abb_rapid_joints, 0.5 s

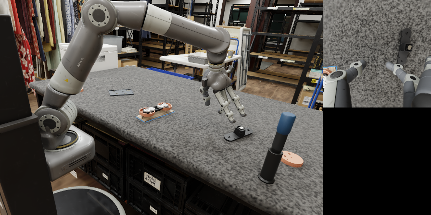R joints 46 21 2 83 -10 75 41, 540 -408 114, 28 -2 -96, -35 -93 -8, 54, tips 0 -42 176, 30 125 157, 0 35 178, -30 125 157. Torso joints 464. Base. Camera -236 -680 427, 75 53 -40, 60 -80 7
MoveAbsJ [46.2,21.3,1.6,82.6,-10.1,75.5,41.5], vmax, fine, tool0;
g_MoveTo 53.8;
Set_thumb [0.0,-42.1,176.1];
Set_index [30.3,124.9,156.7];
Set_middle [0.0,35.0,178.1];
Set_ring [-30.3,124.8,156.7];
Set_torso [463.6];
Set_base [0.0,0.0,0.0];

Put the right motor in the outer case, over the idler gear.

MoveAbsJ [52.6,31.7,0.8,72.7,-2.0,70.3,36.2], vmax, fine, tool0;
g_MoveTo 47.5;
Set_thumb [0.0,-36.8,176.1];
Set_index [30.3,124.3,157.2];
Set_middle [0.0,34.7,177.9];
Set_ring [-30.3,124.2,157.2];
